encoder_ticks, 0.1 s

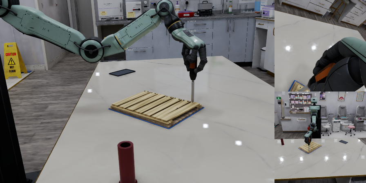R joints -14 54 68 -24 -93 37, 838 111 173, 0 1 -100, 86 -51 0, 19, tips 21 37 148, 31 73 149, 8 77 148, -13 51 67. Torso joints 510. Base. Camera 870 -999 445, -23 92 -32, 97 22 -5
1894,2660,2820,1771,992,2468,19,21,37,148,31,73,149,8,77,148,-13,51,67,510,0,0,2048

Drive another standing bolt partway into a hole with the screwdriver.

1894,2658,2816,1771,995,2470,4,24,75,132,29,56,143,7,59,140,-13,51,67,510,0,0,2048
